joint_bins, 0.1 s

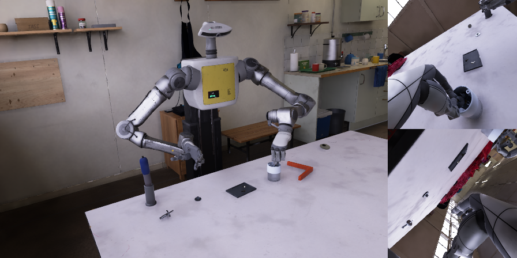R joints -16 51 -41 124 -67 -66 10, 430 -390 888, 57 -82 -1, 82 57 -10, 104, tips 9 -10 133, 25 109 136, 6 112 135, -11 113 132. L joints 47 35 -61 109 47 -60 17, 595 3 842, 1 1 -100, -51 86 0, 0, tips 19 -45 122, 20 -57 124, 7 -48 68, -11 -47 61. Torso joints 727. Base. Camera 1564 -898 1427, -86 43 -29, 46 88 -7

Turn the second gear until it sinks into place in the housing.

128 128 128 128 128 128 128 255 128 128 128 128 128 128 128 128 128 128 128 128 133 130 127 124 146 133 108 0 128 128 128 128 128 128 128 128 128 128 128 128 128 128 128 128
